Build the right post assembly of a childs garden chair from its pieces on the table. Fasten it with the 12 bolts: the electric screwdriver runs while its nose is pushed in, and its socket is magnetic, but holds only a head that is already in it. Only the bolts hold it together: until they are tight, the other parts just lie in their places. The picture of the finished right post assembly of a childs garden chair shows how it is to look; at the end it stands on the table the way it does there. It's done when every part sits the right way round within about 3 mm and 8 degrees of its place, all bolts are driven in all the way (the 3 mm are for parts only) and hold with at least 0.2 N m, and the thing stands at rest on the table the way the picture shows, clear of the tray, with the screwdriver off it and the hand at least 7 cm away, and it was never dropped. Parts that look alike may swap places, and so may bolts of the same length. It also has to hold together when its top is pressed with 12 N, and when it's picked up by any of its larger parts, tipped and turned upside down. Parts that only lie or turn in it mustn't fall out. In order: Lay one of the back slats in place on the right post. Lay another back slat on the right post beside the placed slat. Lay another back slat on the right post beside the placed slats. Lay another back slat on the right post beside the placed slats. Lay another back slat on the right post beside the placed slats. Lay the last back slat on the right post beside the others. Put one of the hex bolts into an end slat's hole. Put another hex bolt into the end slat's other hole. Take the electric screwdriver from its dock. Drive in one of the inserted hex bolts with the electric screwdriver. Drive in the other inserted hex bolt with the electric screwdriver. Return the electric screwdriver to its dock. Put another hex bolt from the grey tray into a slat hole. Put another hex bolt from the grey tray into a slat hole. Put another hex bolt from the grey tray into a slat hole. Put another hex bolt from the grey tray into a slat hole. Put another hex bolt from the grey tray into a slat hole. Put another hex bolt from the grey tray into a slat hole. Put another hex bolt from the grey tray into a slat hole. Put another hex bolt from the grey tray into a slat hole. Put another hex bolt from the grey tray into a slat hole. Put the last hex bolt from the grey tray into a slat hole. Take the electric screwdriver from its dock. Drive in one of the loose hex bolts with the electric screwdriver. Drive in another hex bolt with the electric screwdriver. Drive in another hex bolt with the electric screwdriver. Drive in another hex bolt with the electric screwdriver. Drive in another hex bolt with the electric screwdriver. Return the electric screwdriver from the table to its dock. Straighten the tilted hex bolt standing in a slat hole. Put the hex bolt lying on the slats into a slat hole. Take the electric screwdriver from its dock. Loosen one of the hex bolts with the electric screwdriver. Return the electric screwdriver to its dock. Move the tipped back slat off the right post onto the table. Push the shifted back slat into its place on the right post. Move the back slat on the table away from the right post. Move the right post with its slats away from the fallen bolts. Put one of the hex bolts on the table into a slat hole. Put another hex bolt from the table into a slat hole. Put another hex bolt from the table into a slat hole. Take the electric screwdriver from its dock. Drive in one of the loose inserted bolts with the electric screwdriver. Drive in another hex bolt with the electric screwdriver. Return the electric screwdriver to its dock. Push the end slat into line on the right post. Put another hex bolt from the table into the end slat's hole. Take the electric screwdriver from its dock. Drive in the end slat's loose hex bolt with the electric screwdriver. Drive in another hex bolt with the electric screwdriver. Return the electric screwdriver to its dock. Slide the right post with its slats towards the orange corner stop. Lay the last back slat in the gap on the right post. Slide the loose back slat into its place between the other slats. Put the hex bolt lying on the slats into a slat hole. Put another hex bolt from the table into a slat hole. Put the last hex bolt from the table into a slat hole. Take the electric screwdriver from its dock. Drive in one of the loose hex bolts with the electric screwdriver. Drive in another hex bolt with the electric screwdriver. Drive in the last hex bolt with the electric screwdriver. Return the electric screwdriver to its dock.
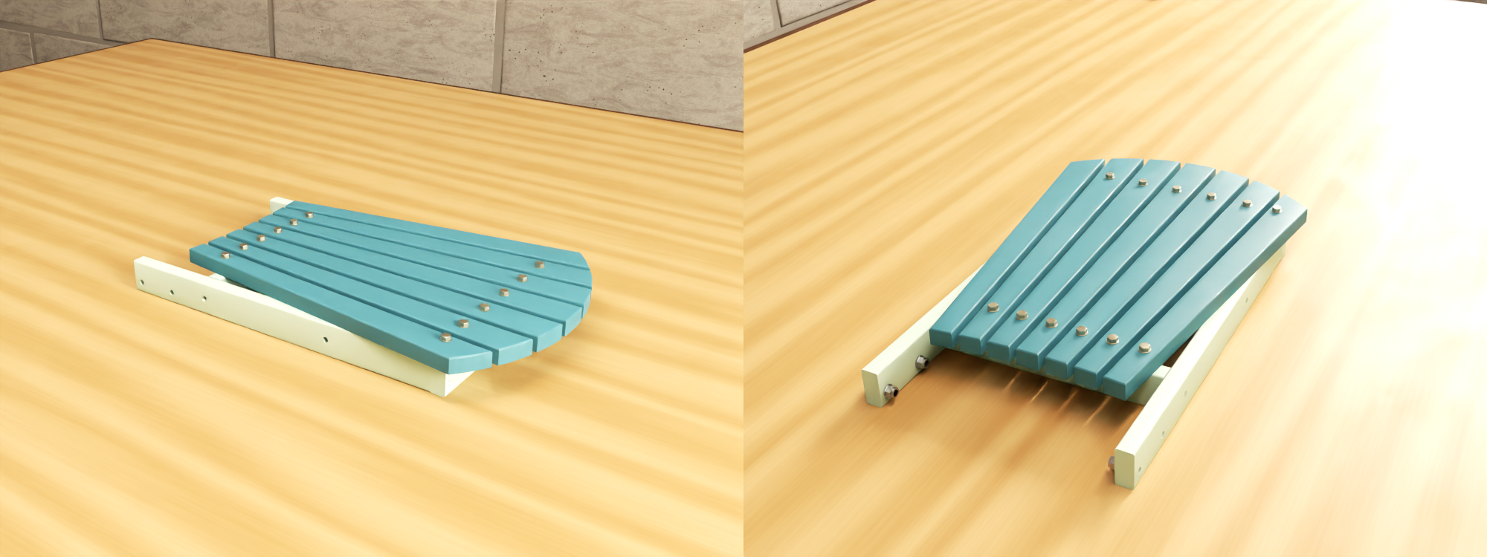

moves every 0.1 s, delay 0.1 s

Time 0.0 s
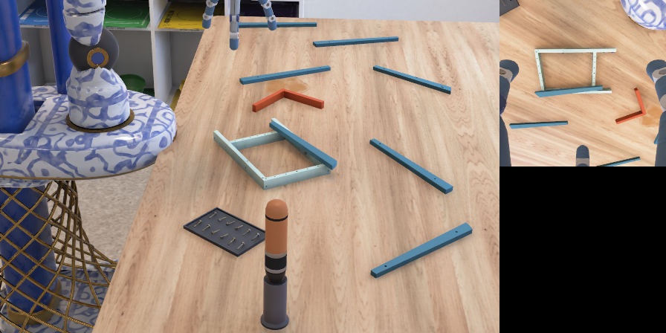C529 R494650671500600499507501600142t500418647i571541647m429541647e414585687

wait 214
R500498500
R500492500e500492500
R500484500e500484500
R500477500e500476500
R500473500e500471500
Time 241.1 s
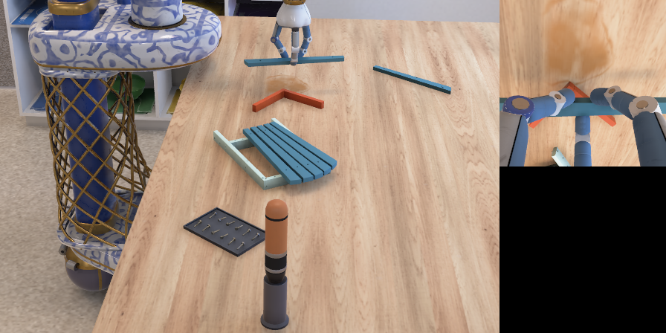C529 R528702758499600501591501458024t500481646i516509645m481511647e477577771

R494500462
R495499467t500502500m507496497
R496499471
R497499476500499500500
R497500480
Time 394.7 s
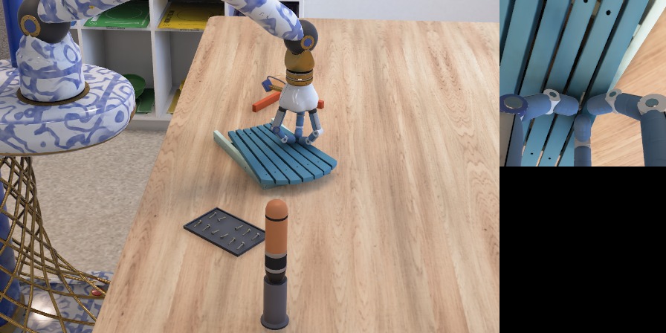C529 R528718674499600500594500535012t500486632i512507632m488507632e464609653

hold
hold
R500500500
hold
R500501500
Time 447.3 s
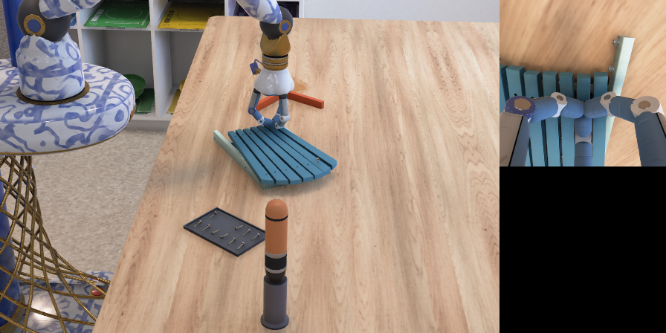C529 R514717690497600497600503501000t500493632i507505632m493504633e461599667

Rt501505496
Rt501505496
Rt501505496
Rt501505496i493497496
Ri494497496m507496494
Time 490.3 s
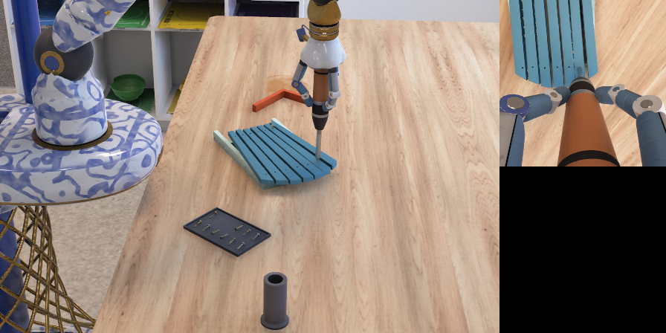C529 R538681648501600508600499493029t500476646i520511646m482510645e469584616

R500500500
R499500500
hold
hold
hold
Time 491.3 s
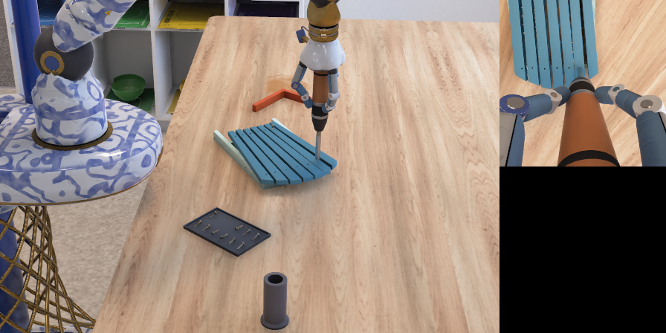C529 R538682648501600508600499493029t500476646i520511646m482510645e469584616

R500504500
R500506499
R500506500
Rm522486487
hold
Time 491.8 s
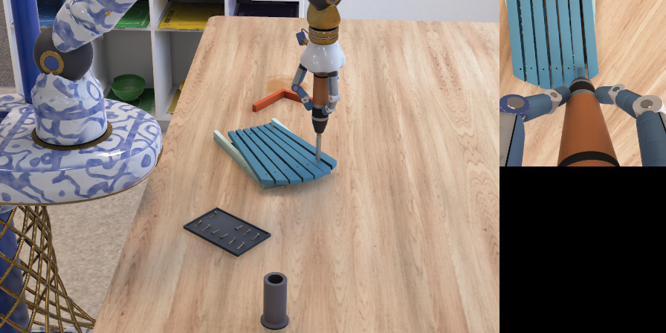C529 R538683648501600508600499493029t500476646i520511646m482510645e470584616

Rt500523489
hold
hold
hold
R499505500
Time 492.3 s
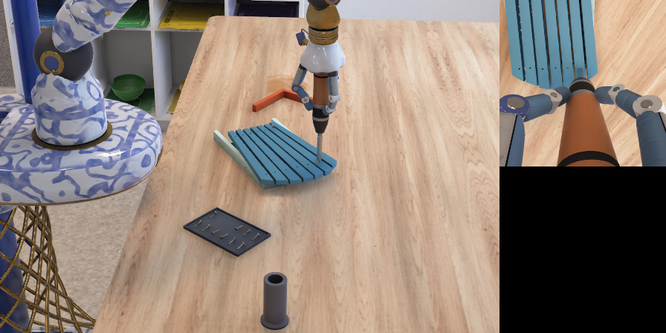C529 R538683648502600508600498493029t500476646i520511646m482510645e469584616

R499507500
R499510500
R499512500
R499513500t500524488i473485483m525486483
R500514501
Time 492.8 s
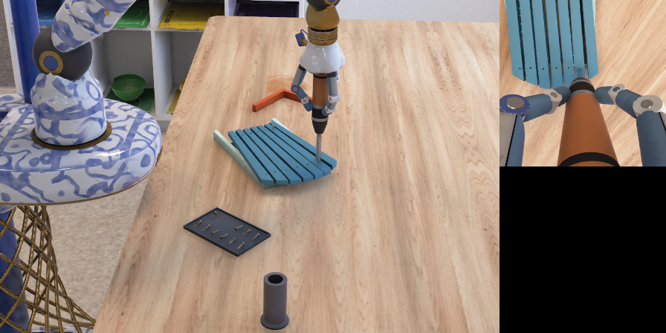C529 R538683648502600508600498493028t500476646i520512645m482510645e470584616

hold
R500515500
hold
hold
hold
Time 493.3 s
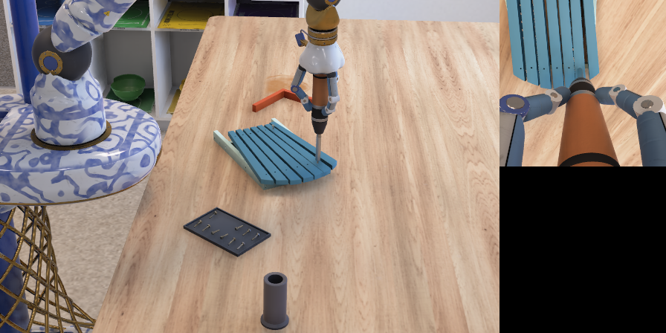C529 R538684648502600508600499493029t500477646i520512645m482510645e470585616

hold
hold
hold
hold
R501516500
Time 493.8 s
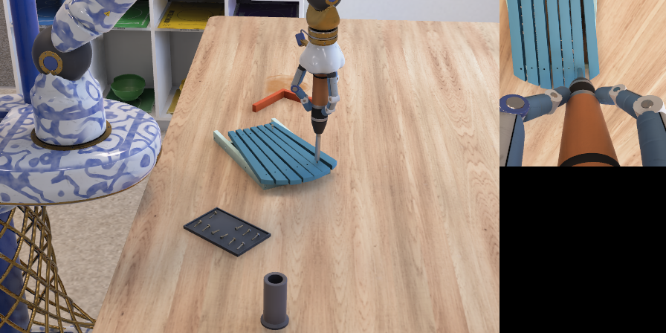C529 R538684648501600508600499493029t500477646i520512645m483510645e470585616

hold
R500515501
hold
hold
hold
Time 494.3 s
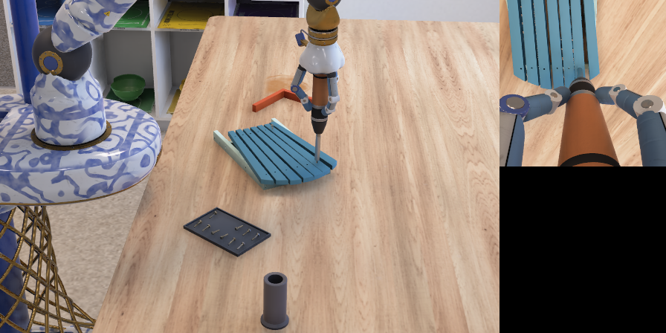C529 R538684648501600508600499493029t500476646i520512645m483511645e470585616

hold
R501516500
hold
R501515500
Rm524485484
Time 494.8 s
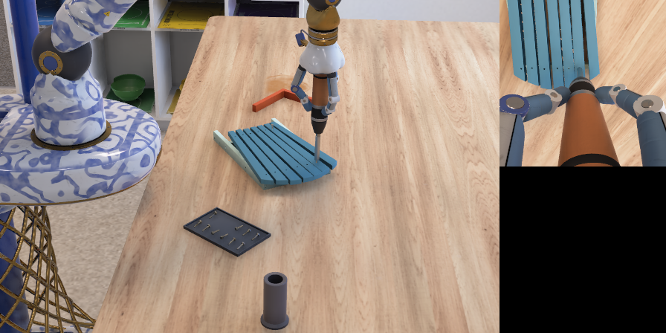C529 R538684648501600508600499493029t500476646i520512645m483510645e470585616

hold
R500516500
hold
R499515500
hold
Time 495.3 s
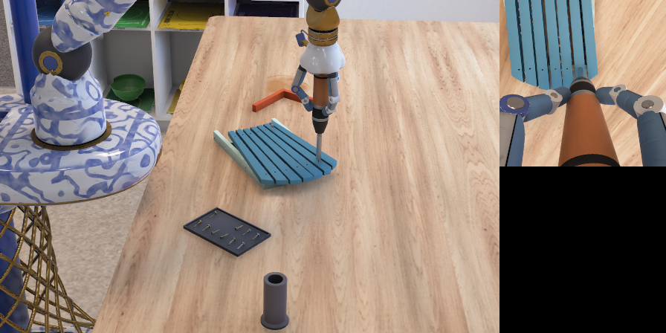C529 R538684648502600509600498493029t500477646i520513646m483510645e470585616

hold
hold
Re502497529
hold
hold
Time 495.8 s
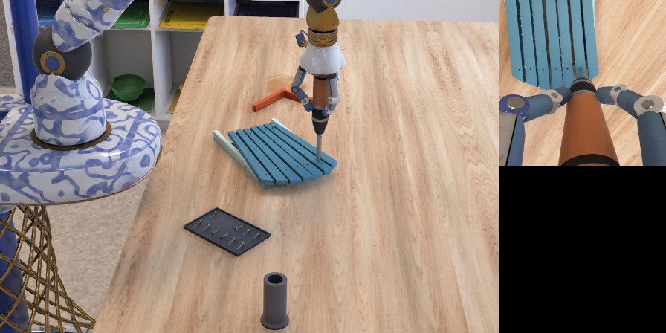C529 R538684648502600509600499493029t500477646i520513646m483511645e469584619

hold
R500509500
R499504500
R500499500
R499494500
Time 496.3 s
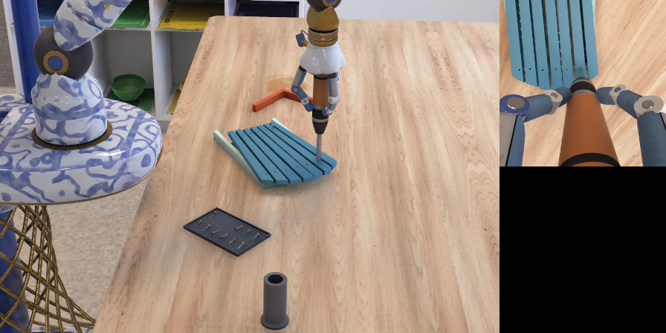C529 R538684648502600508600499493029t500477646i520513646m483511645e468582623

R499495500
hold
hold
Ri473482483
Rm525485484
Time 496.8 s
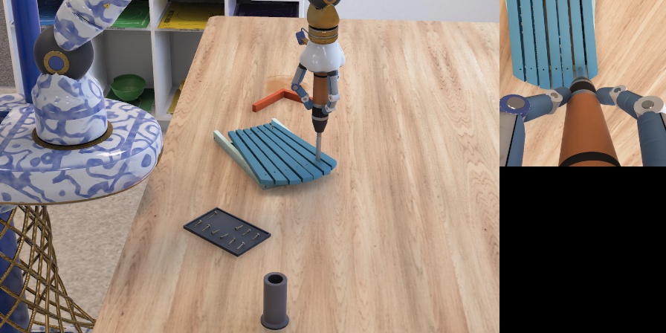C529 R538683648501600508600499493029t500477646i520513646m482510645e468582623

hold
hold
R500496499m526486483
R500494499
R499494500
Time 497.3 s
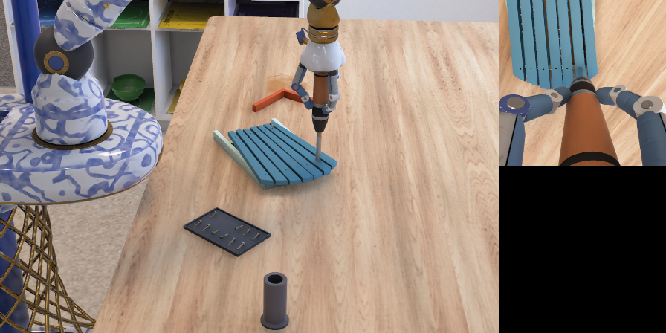C529 R538682648501600508600499493029t500477646i520513646m482511645e467582623

hold
hold
hold
hold
hold
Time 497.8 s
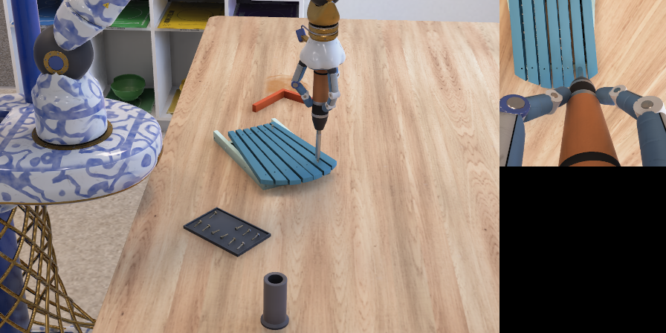C529 R538681648501600508600499493029t500477646i520513646m482511645e467582623

hold
hold
hold
hold
hold
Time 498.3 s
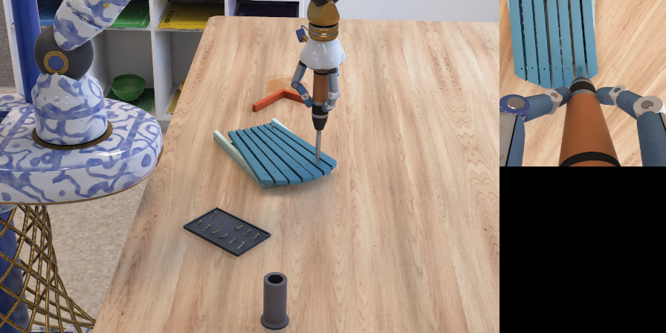C529 R538681648501600508600499493029t500477646i520513646m482511645e467582623

hold
hold
hold
hold
hold
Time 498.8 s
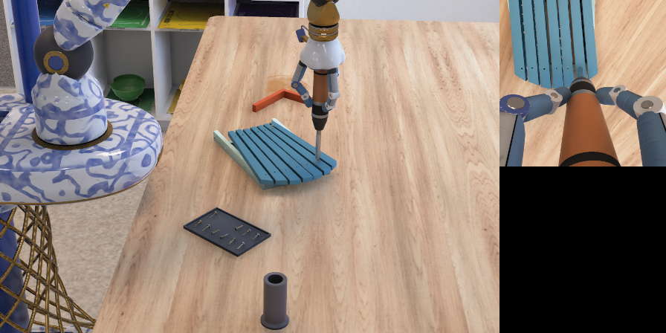C529 R538682648501600508600499493029t500477646i520513646m482511645e467582623

Ri474482482
hold
hold
hold
hold
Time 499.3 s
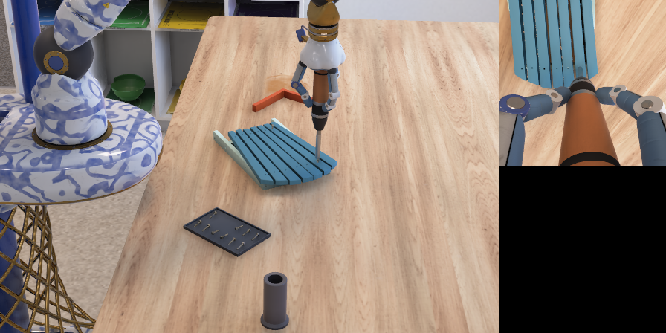C529 R538682648501600508600499493029t500477646i520513646m482511645e467582623

hold
hold
R500499501499500500500
hold
R501498502499500500500
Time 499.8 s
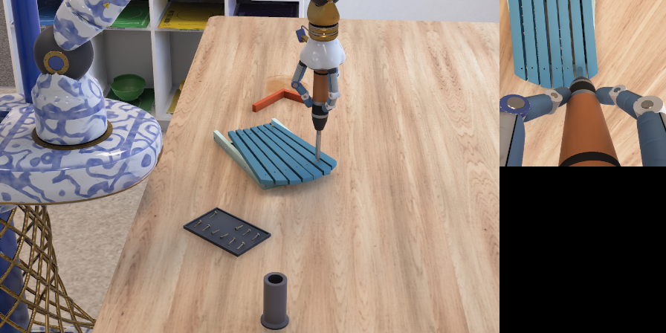C529 R538682648501600507600499493029t500477646i520513646m482511645e467582623

hold
hold
hold
hold
hold
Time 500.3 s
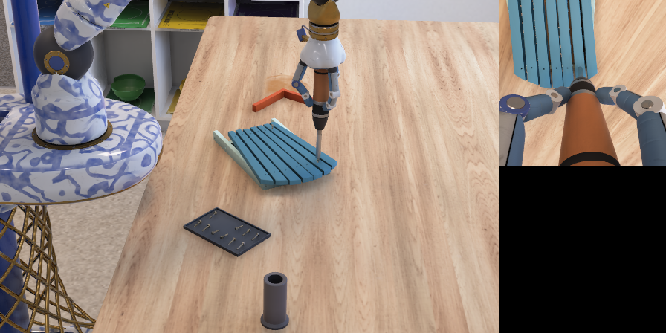C529 R538682649501600507600499493029t500477646i520513646m482511645e468582624

hold
hold
hold
Rt500523489
R500501500
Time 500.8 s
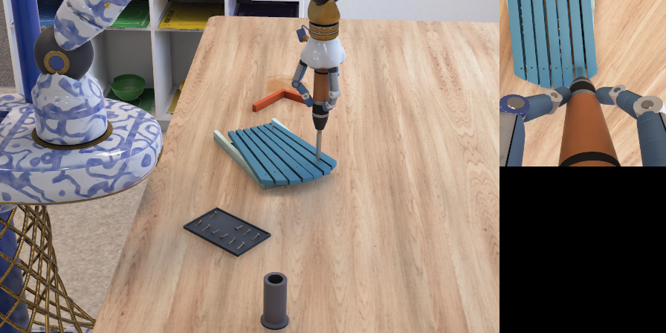C529 R538681649501600507600499493029t500477646i520513646m482511645e468582624

R500504500
R499506500
R499505500
R499506500
R500507500500500500500
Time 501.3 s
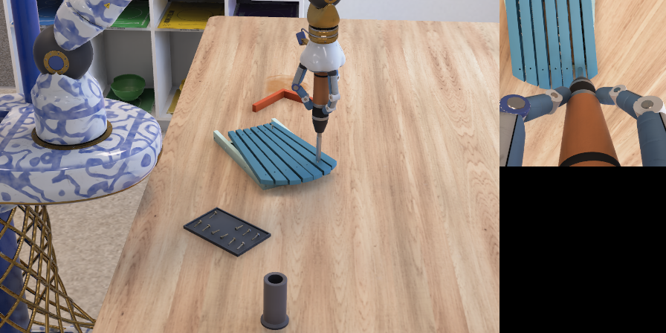C529 R538684649501600507600499493029t500477646i520513646m483511645e468583624

hold
R500505500
R500506500
R500507500
hold
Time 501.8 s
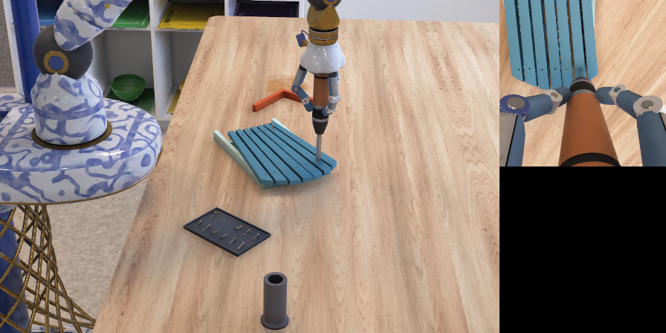C529 R538684649502600506600499493029t500477646i520513646m483510645e469583624

hold
hold
hold
hold
hold
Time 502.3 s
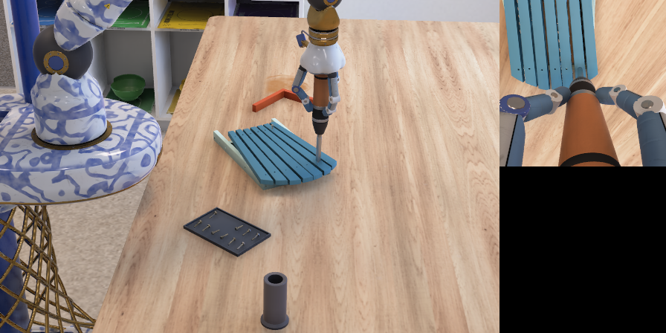C529 R538684649501600506600499493029t500477646i520513646m483510645e469583624

Re501501507
hold
R499507501
R499509500
R500511500
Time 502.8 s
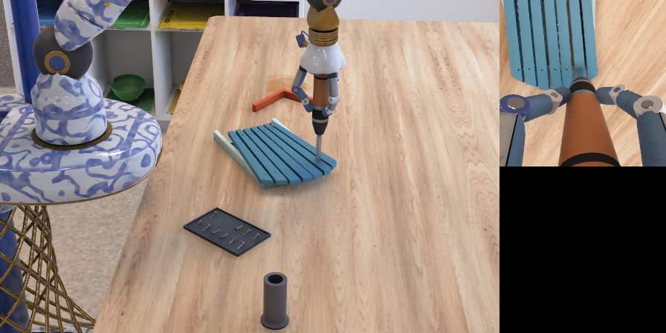C529 R538685649502600506600499493029t500477646i520513646m483511645e468583626

R500513500t500523488i473483483m525485484
R500514500
hold
R500515500
hold
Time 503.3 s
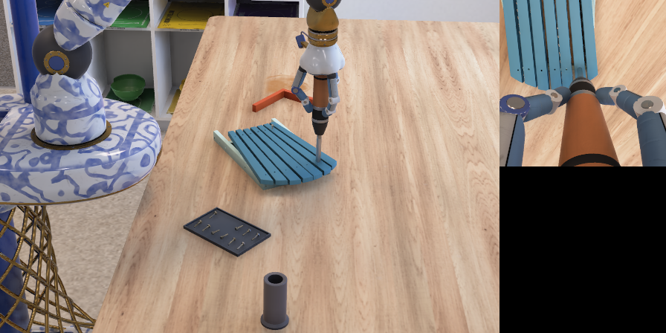C529 R538685649502600506600499493028t500477646i520513646m482510645e469583626

hold
R500515500
hold
R500515500
hold
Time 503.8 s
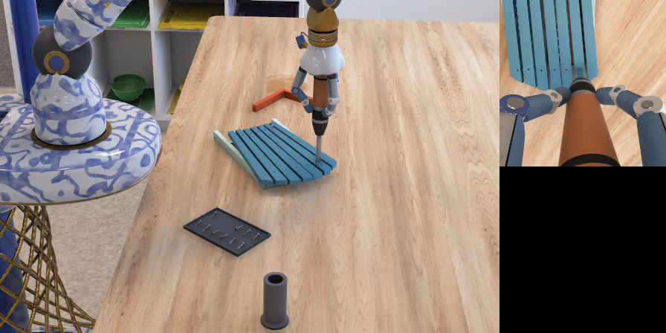C529 R538685649502600506600499493028t500477646i520513646m482510645e469583626

R500516500
hold
hold
R500515500
Rt500524488
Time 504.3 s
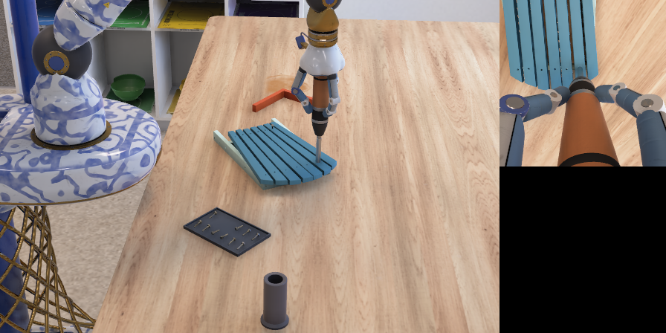C529 R538685649502600506600499494028t500476646i520512646m483510645e469583626

hold
hold
hold
Re504503507
hold
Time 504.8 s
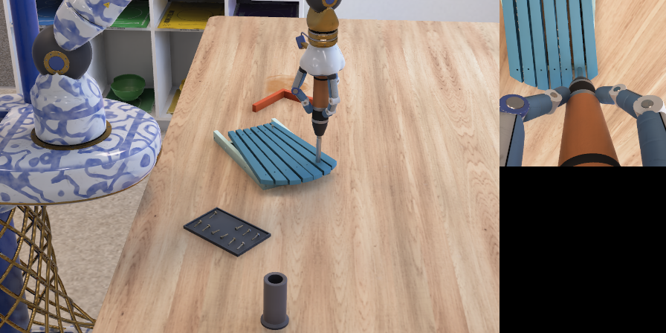C529 R538685649502600506600498493028t500476646i520512646m483510645e469583627

hold
hold
hold
hold
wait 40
R499514500
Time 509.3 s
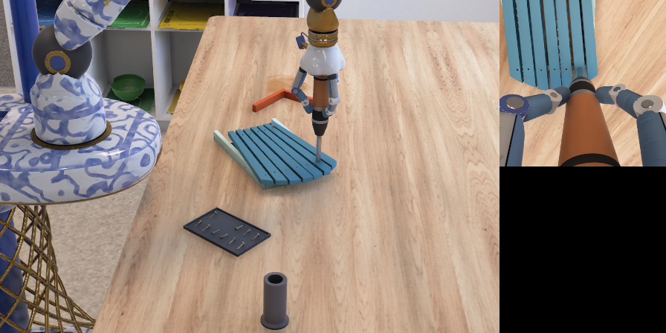C529 R538685649502600506600498493028t500476646i520512646m483510645e469583628

R499510500
R500505499501500501500
R503503493506500503500
R506501486511500505500
R508502482514500506500
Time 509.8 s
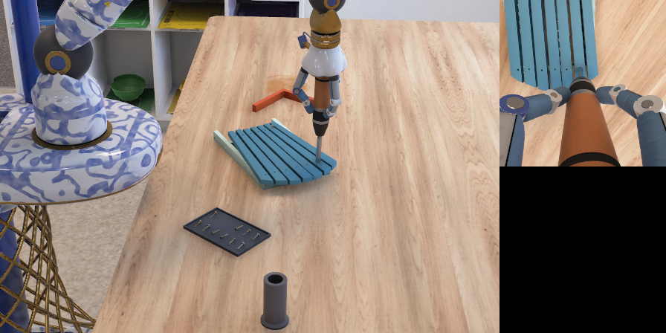C529 R540685646498599513600503493029t500477646i520512646m483510645e470584623

R508504481515500506500
R507506482515500506500
R507506483514500506500
R504505489509500504500
R502502496
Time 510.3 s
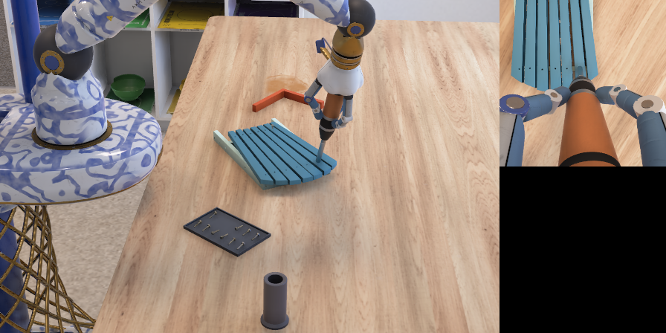C529 R543686639488593534599515495029t500476646i520512646m483510645e476592612

R500497500
R499493502
R495489508498500499500
R489487518496500498500m525486483
R484489532494500497500
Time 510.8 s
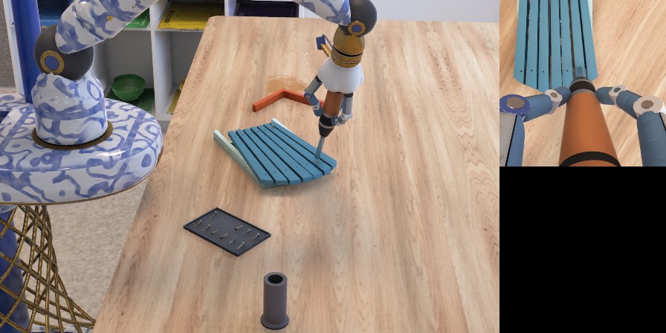C529 R541683642489594532599514495029t500477646i520513646m483510645e474589613

R479492542493500497500
R475493550492500497500
R473494553491500497500i473482482
R474494552491500497500
R475495550492500497500
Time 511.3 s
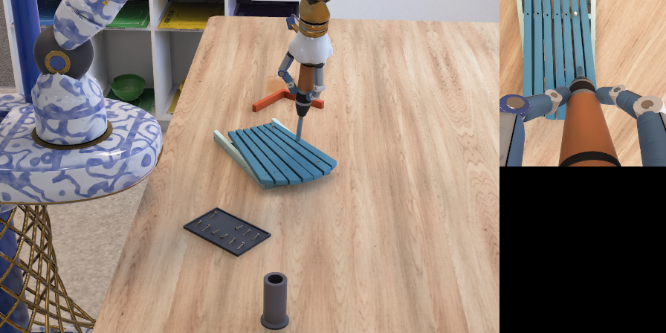C529 R528680666495598518600506493029t500477646i520513646m483510645e464579629

R477495545493500497500
R479496540494500497500
R483497534495500497500
R486499529496500498500m525486483
R490501521497500499500
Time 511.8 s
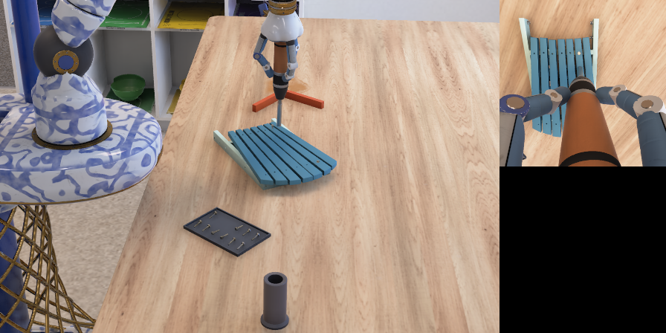C529 R517679685501600508600499493029t500477646i520512646m483510645e457576641

R493503513
R497502506499500500500
hold
R500499500
hold
